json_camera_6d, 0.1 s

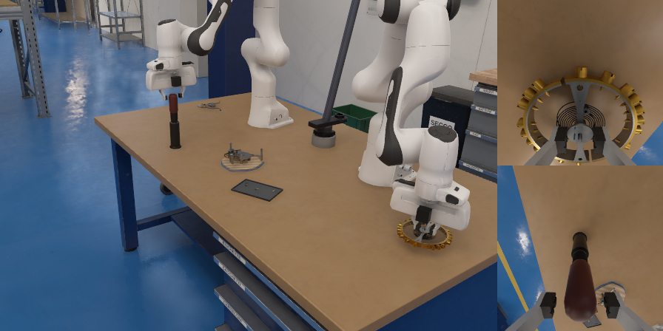R -298 -275 1845, 2 93 36, 83 -21 51, 54. L 483 171 1280, 1 90 44, 80 25 -55, 28. Camera 713, 2 -92 -40
{"right": {"position": [-0.298, -0.275, 1.845], "rotation": [-0.557, -0.289, 0.779, 0.831, -0.214, 0.514], "gripper": 0.054}, "left": {"position": [0.483, 0.171, 1.280], "rotation": [0.602, -0.354, 0.716, 0.799, 0.254, -0.546], "gripper": 0.028}}

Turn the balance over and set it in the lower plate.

{"right": {"position": [-0.287, -0.300, 1.823], "rotation": [-0.482, -0.295, 0.825, 0.876, -0.184, 0.446], "gripper": 0.054}, "left": {"position": [0.460, 0.136, 1.283], "rotation": [0.684, -0.351, 0.639, 0.730, 0.345, -0.590], "gripper": 0.000}}
